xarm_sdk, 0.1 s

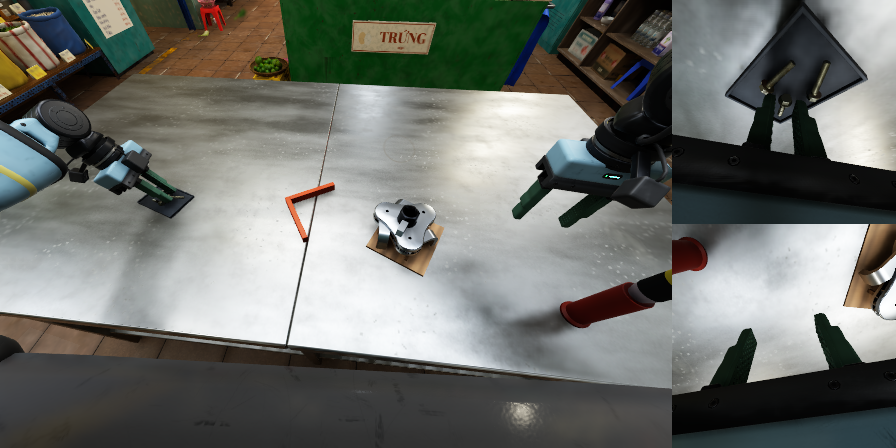R 462 -328 152, 0 0 -100, 19 98 0, 62. L 590 444 23, 5 -42 -91, 99 11 0, 20. Base. Camera 211 3 458, 57 3 -82, 5 -100 0
right.set_servo_cartesian([461.9, -327.6, 151.6, -179.8, -0.1, 169.1])
right.set_gripper_position(481)
left.set_servo_cartesian([589.9, 443.7, 23.3, 180.0, 24.7, 96.4])
left.set_gripper_position(151)
base.move(0.0, 0.0, 0.0)

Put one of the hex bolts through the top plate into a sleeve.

left.set_servo_cartesian([589.8, 444.2, 19.3, 180.0, 24.7, 96.7])
left.set_gripper_position(120)
base.move(0.0, 0.2, 0.0)
